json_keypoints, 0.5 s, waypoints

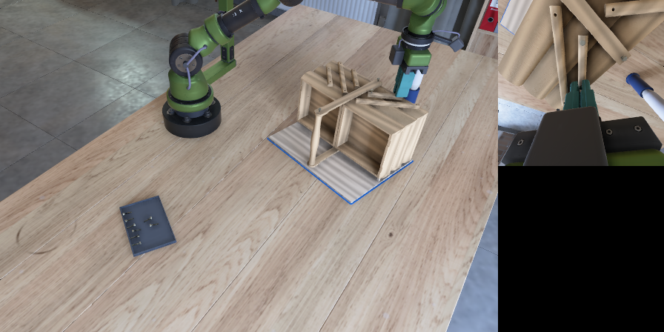R 514 204 953, 0 0 -100, -60 80 0, 6. Camera 708 -728 1533, -41 59 -69, 82 57 1
{"arm": {"points": [513.6, 204.1, 1073.3, 521.4, 193.5, 953.3, 505.8, 214.4, 953.3]}}

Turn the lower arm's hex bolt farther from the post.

{"arm": {"points": [512.8, 205.6, 1072.2, 517.7, 186.2, 952.2, 507.1, 224.8, 952.2]}}
